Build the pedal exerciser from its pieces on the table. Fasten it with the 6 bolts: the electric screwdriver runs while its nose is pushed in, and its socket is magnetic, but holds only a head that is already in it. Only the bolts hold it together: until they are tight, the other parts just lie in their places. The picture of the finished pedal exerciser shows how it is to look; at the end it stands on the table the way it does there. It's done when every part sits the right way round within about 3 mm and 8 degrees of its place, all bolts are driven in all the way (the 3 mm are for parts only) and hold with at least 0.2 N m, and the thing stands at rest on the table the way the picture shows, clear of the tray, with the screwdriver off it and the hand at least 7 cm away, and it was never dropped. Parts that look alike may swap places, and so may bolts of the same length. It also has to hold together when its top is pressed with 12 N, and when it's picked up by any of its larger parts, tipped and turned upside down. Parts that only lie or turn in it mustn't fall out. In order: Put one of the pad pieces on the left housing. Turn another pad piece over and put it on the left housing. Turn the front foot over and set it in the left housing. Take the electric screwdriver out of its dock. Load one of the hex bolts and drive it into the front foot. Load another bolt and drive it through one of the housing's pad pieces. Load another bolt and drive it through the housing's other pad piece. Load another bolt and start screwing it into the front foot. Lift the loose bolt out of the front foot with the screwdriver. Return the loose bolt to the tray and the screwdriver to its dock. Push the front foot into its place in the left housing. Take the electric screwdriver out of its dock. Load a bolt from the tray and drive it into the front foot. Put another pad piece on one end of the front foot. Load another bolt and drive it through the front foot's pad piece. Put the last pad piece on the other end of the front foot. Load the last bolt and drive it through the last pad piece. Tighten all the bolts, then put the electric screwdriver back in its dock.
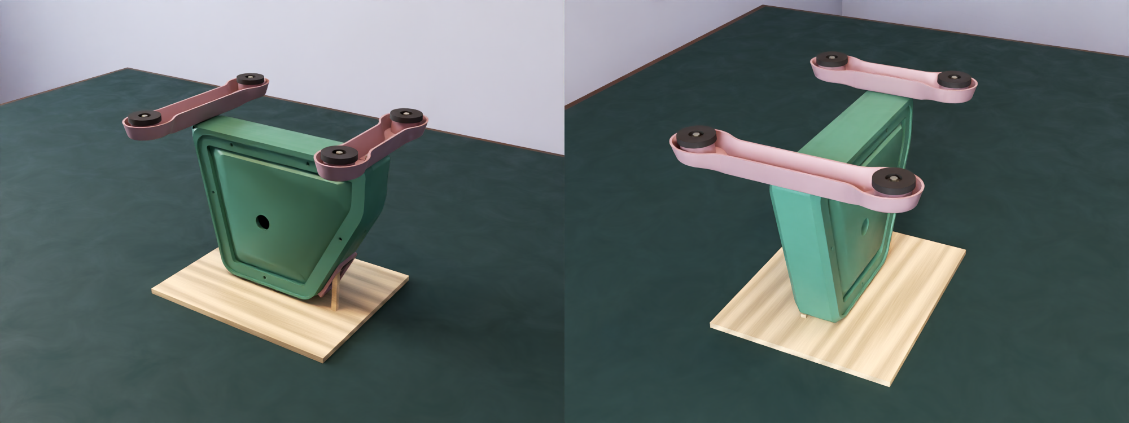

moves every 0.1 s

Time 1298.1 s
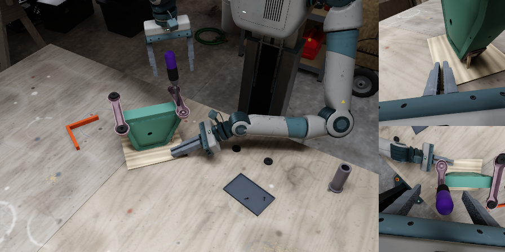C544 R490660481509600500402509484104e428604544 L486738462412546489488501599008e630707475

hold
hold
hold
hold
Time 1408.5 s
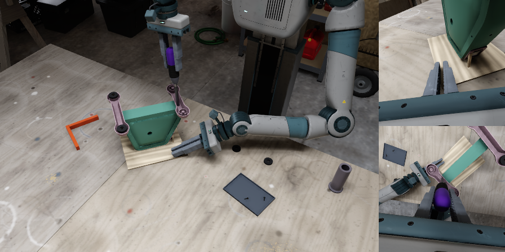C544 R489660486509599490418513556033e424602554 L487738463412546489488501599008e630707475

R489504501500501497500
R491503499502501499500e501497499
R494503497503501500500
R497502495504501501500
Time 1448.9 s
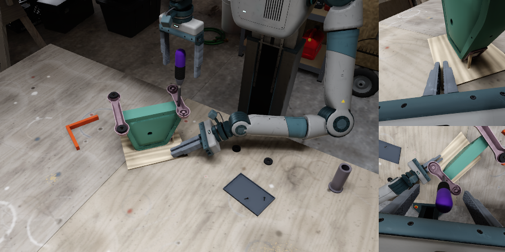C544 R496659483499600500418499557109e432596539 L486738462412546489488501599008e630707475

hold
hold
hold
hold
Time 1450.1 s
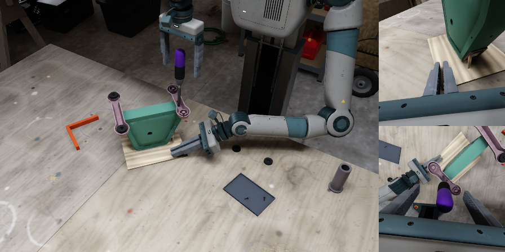C544 R496659483499600500418499557109e432596539 L486738462412546489488501599008e630707475

hold
hold
hold
hold
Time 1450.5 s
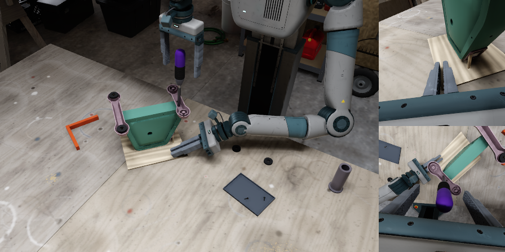C544 R496659483499600500418499557109e432596539 L486738462412546489488501599008e630707475

hold
hold
hold
hold
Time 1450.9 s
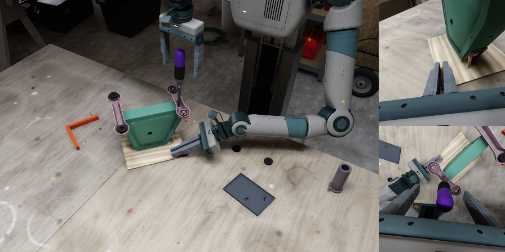C544 R496659483499600500418499557109e432596539 L486738462412546489488501599008e630707475

hold
hold
hold
hold
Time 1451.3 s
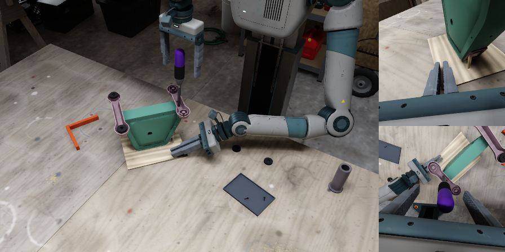C544 R496659483499600500418499557109e432596539 L486738462412546489488501599008e630707475

hold
hold
hold
hold
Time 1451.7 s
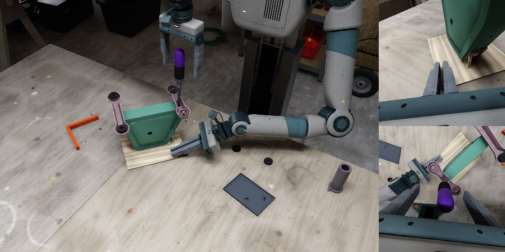C544 R496659483499600500418499557109e432596539 L486738462412546489488501599008e630707475

hold
hold
hold
hold
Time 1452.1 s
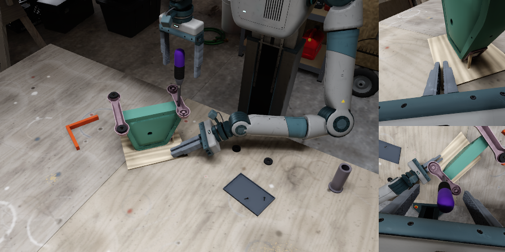C544 R496659483499600500418499557109e432596539 L486738462412546489488501599008e630707475

hold
hold
hold
hold
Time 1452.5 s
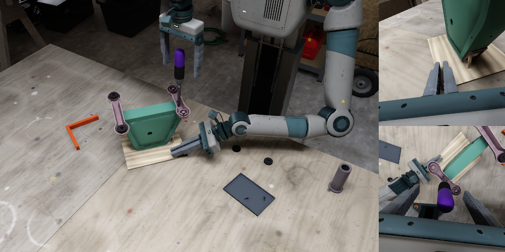C544 R496659483499600500418499557109e432596539 L486738462412546489488501599008e630707475

hold
hold
hold
hold
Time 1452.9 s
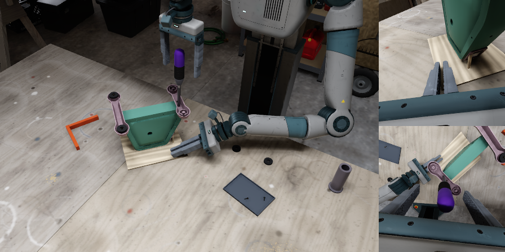C544 R496659483499600500418499557109e432596539 L486738462412546489488501599008e630707475

hold
hold
hold
hold
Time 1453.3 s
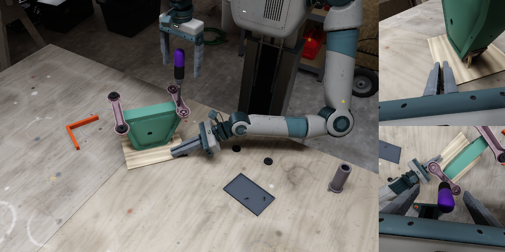C544 R496659483499600500418499557109e432596539 L486738462412546489488501599008e630707475

hold
hold
hold
hold
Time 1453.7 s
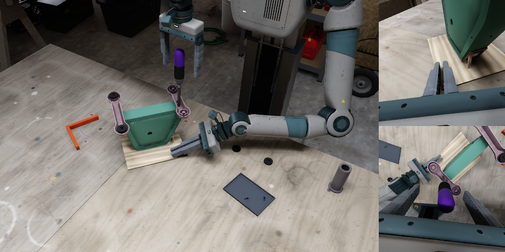C544 R496659483499600500418499557109e432596539 L486738462412546489488501599008e630707475

hold
hold
hold
hold
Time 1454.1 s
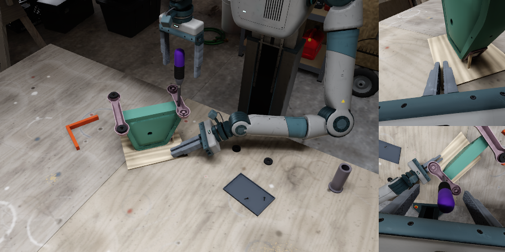C544 R496659483499600500418499557109e432596539 L486738462412546489488501599008e630707475

hold
hold
hold
hold
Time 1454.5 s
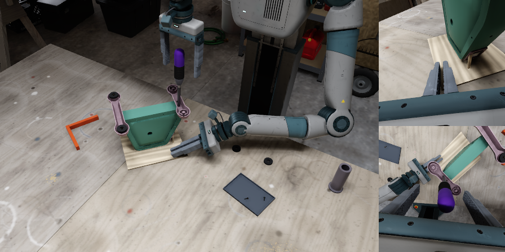C544 R496659483499600500418499557109e432596539 L486738462412546489488501599008e630707475

hold
R499501500500499500490
R498501500500496500500
R498501501499492501500
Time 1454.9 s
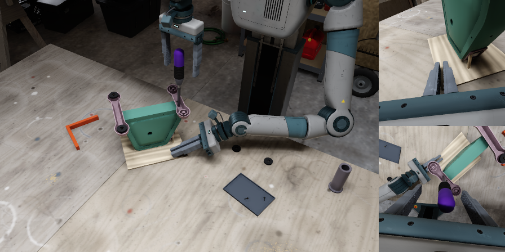C544 R495659483499600500417499555099e432596539 L486738462412546489488501599008e630707475

R498501501498487503500
R498502502498485504500
R497502501498485504500
R497501500498488503500e500497501
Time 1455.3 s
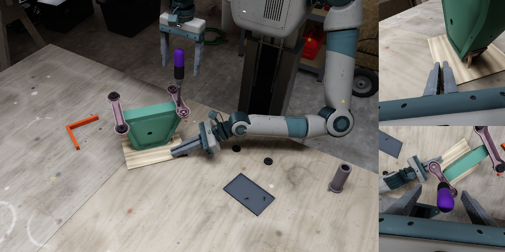C544 R495660484495600497409497542099e432596539 L486738462412546489488501599008e630707475

R498501500499492502500
hold
hold
hold
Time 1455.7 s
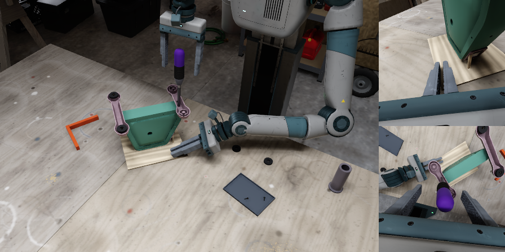C544 R495660484494600496407496537099e432595539 L486738462412546489488501599008e630707475

hold
hold
hold
hold
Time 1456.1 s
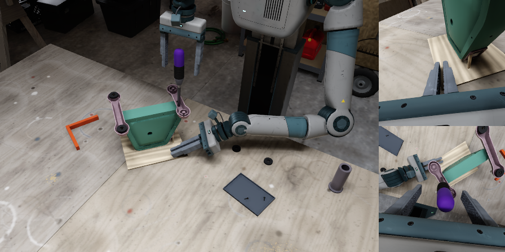C544 R495660484494600496407496537099e432595539 L486738462412546489488501599008e630707475

hold
hold
hold
hold
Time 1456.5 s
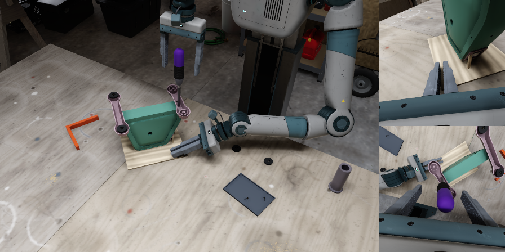C544 R495660484494600496407496537099e432595539 L486738462412546489488501599008e630707475

hold
hold
hold
hold
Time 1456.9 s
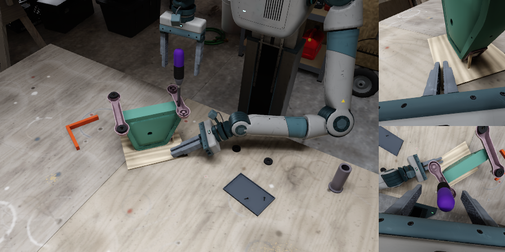C544 R495660484494600496407496537099e432595539 L486738462412546489488501599008e630707475

hold
hold
hold
hold
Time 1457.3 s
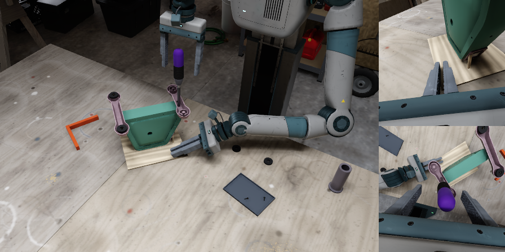C544 R495660484494600496407496537099e432595539 L486738462412546489488501599008e630707475

hold
hold
hold
hold
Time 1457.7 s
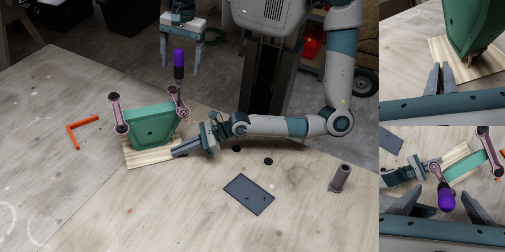C544 R495660484494600496407496537099e432595539 L486738462412546489488501599008e630707475

hold
hold
hold
hold
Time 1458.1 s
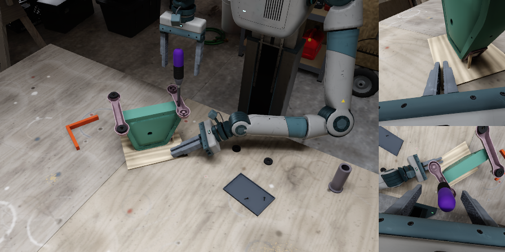C544 R495660484494600496407496537099e432595539 L486738462412546489488501599008e630707475

hold
hold
hold
hold
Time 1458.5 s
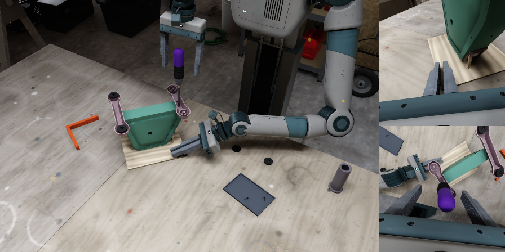C544 R495660484494600496407496537099e432595539 L486738462412546489488501599008e630707475

hold
hold
hold
hold
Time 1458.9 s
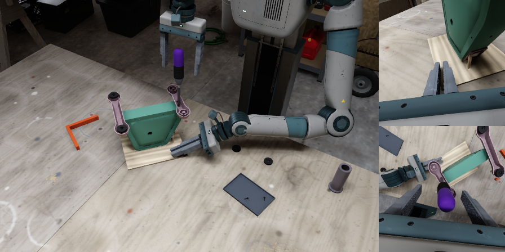C544 R495660484494600496407496537099e432595539 L486738462412546489488501599008e630707475

hold
hold
hold
hold
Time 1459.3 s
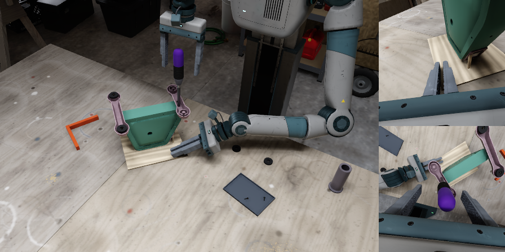C544 R495660484494600496407496537099e432595539 L486738462412546489488501599008e630707475

hold
hold
hold
hold
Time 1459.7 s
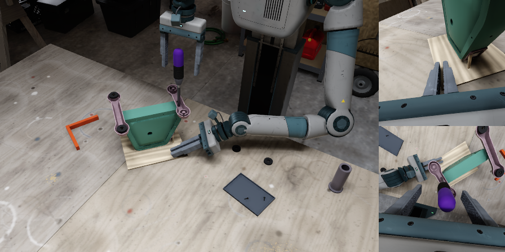C544 R495660484494600496407496537099e432595539 L486738462412546489488501599008e630707475

hold
hold
R498500500500500499462
hold
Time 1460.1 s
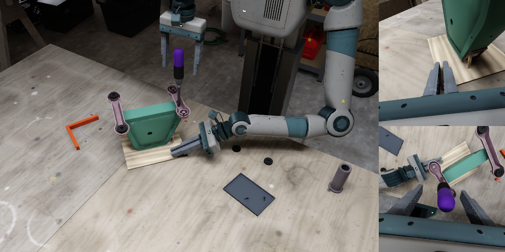C544 R495660484495600496407496537079e432595539 L486738462412546489488501599008e630707475

R496500500499500498500
R496501501499500498500
R495501501499500497500
hold
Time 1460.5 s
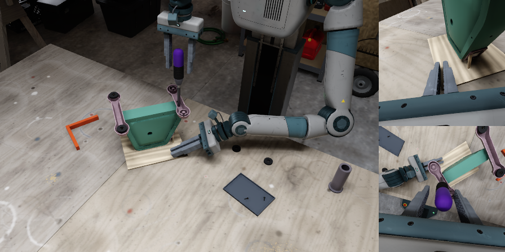C544 R494660484497600495407499537061e431596541 L486738462412546489488501599008e630707475

hold
hold
hold
R499500499500500500460
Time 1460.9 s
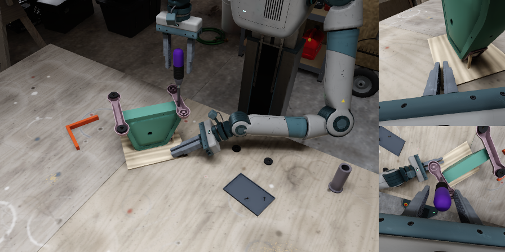C544 R493660484498600495407500537061e430596542 L486738462412546489488501599008e630707475

R499500500500500500460
R499500500500500500460
R498500500500500500490
R498500500501500501490
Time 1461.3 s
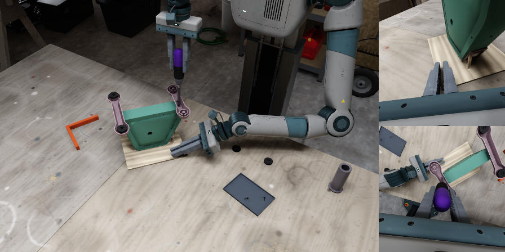C544 R494660484499600494407501537033e430597543 L486738462412546489488501599008e630707475

R498500500501500501490
hold
hold
hold
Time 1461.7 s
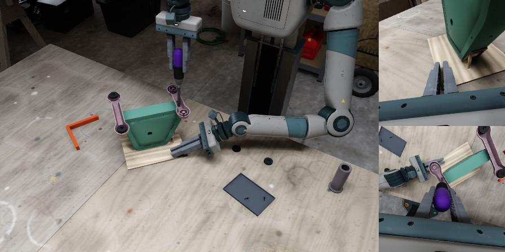C544 R493660484499600494407501537033e430597543 L486738462412546489488501599008e630707475

hold
hold
hold
hold
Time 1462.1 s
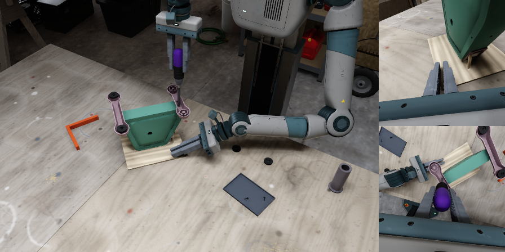C544 R493660484499600493407501537033e430597543 L486738462412546489488501599008e630707475

hold
hold
hold
R498500501
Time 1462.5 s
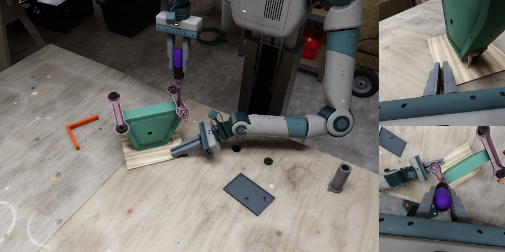C544 R493660484498600493407501537033e430597543 L486738462412546489488501599008e630707475

R497500502501500498500
R495500502500500496500
R493500502
R493500501
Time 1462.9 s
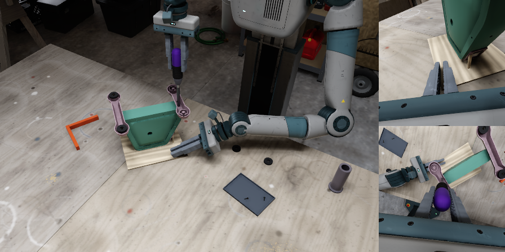C544 R492660484501600492407504537033e428598545 L486738462412546489488501599008e630707475

hold
hold
R496500500
R496500500502500500500
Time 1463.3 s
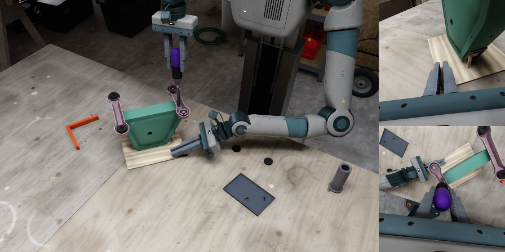C544 R492660484502600492407505537033e428598547 L486738462412546489488501599008e630707475

hold
hold
R497500501
hold
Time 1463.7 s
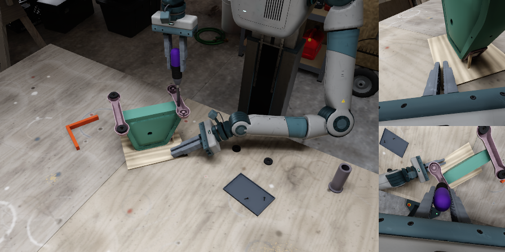C544 R492660484502600492407505537033e428599547 L486738462412546489488501599008e630707475

hold
hold
hold
R496500500502500500500
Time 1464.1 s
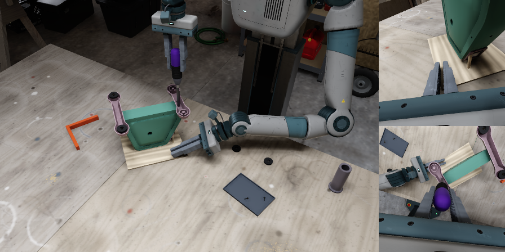C544 R492660484502600492407505537033e428598547 L486738462412546489488501599008e630707475

R495500500501500497500
R493501501501500496500
R491501501
R491501502
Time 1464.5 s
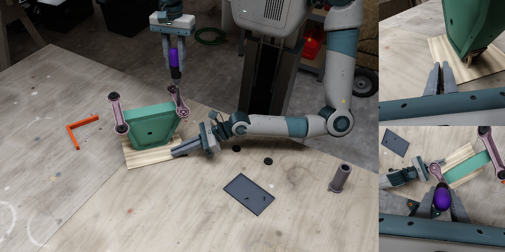C544 R491660484505600491407508536033e427599549 L486738462412546489488501599008e630707475

hold
hold
hold
hold
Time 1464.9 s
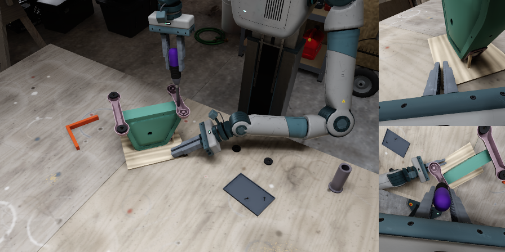C544 R491660485505599491407508536033e426600550 L487738462412546489488501599008e630707475

hold
hold
hold
hold
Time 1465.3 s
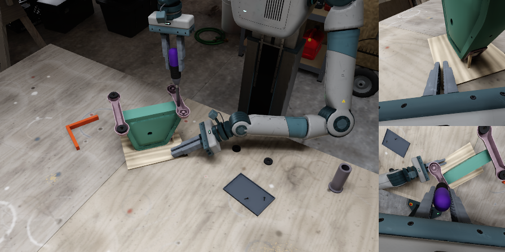C544 R491660485505599491407508536033e426600550 L487738462412546489488501599008e630707475

hold
hold
hold
hold
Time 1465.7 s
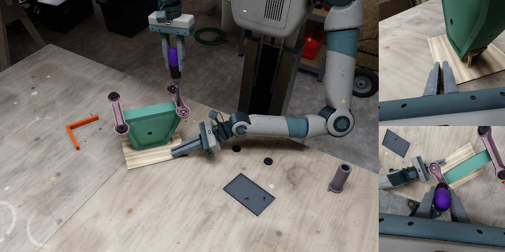C544 R491660485505599491407508537033e426600550 L487738462412546489488501599008e630707475

R493502501502500498500
R491502501501500497500
R490503500
R489503500
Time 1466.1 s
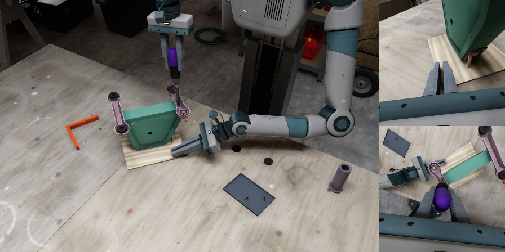C544 R490660485507599491407509536033e426600550 L487738462412546489488501599008e630707475

hold
hold
hold
hold
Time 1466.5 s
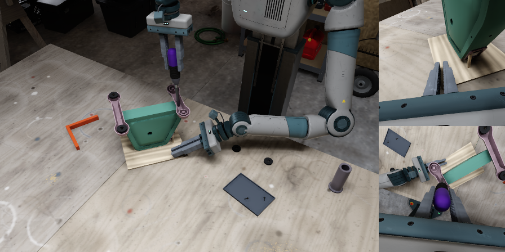C544 R490660484507599491407510536033e425601551 L487738462412546489488501599008e630707475

hold
hold
hold
R491504500
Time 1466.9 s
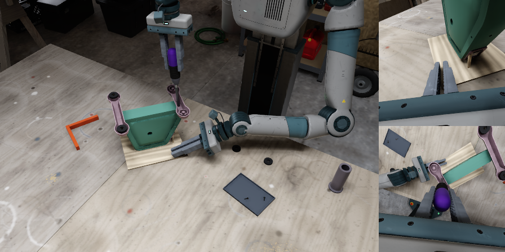C544 R490660484507599491407510536033e425601551 L487738462412546489488501599008e630707475

R491503500
hold
hold
hold
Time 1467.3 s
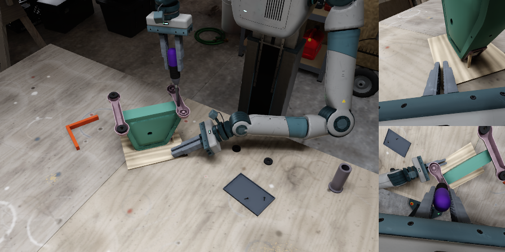C544 R490660484507599491407510536033e425601551 L487738462412546489488501599008e630707475

R489503500501501497500
R488504500
R486504500
R485504500
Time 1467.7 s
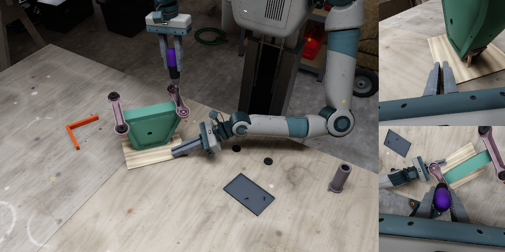C544 R490660484508599491407511536033e425601552 L487738463412546489488501599008e630707475

hold
hold
hold
R487504500502501498500
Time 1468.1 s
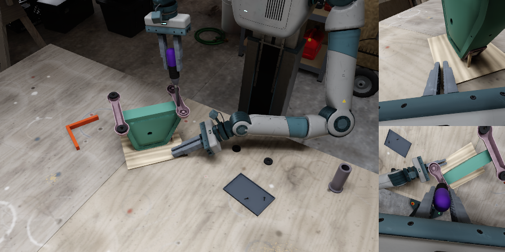C544 R489660484509599491407511536033e425602552 L487738463412546489488501599008e630707475

hold
hold
hold
hold
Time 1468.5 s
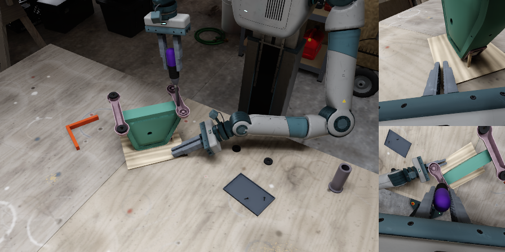C544 R489660484509599491408512536033e425602553 L487738463412546489488501599008e630707475

hold
hold
hold
R488504501
